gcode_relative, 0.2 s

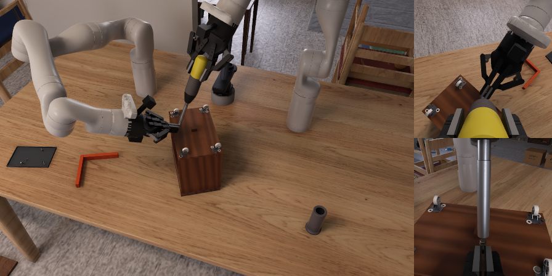R 456 -33 230, -58 69 -43, 77 64 0, 2. L 400 38 418, 48 -33 -81, -32 -93 19, 37. Camera 1150 309 967, -67 -22 -71, -32 95 1

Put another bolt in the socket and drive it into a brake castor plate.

T1 G91 G1 X-0.7 Y1.3 Z3.2 A0.0 B0.0 C0.0 S0.0
T2 G91 G1 X0.0 Y0.0 Z0.0 A0.0 B0.0 C0.0 S25.4
